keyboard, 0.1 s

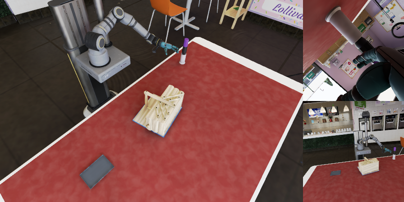R 166 828 1106, 31 4 -95, 95 1 31, 80, tips 12 -7 104, 17 86 105, 3 85 105. Base. Camera 946, 1 79 61, 100 -1 0

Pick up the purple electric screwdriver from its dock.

B 0 24 0.0
